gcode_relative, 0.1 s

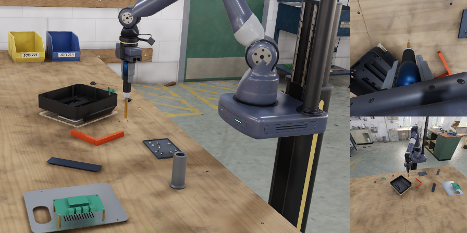R 460 -251 180, 0 0 -100, -22 97 0, 34. Base. Camera 1024 1420 664, -39 -86 -33, -92 39 8

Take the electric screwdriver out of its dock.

G91 G1 X0.0 Y0.0 Z0.0 A-0.1 B-0.2 C-0.2 S0.2
